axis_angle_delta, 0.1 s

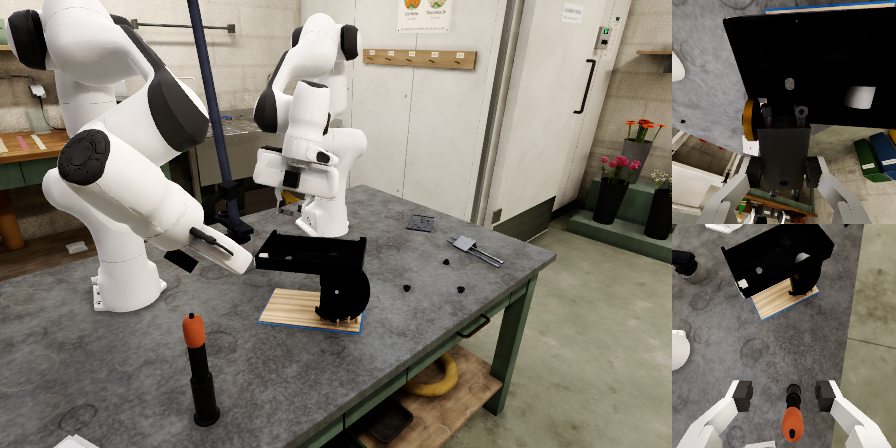R 543 -301 320, -23 61 -75, 96 25 -10, 56. L 397 -47 304, 7 -30 -95, 79 60 -14, 36. Camera 1133 -550 649, -69 60 -41, 65 76 2

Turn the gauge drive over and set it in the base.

right position: 0.6 -2.0 -1.5; rotation: -0.86 -0.43 0.29 13.9
left position: -1.7 0.9 -3.8; rotation: 0.97 0.24 0.09 11.3; gripper: 2.7
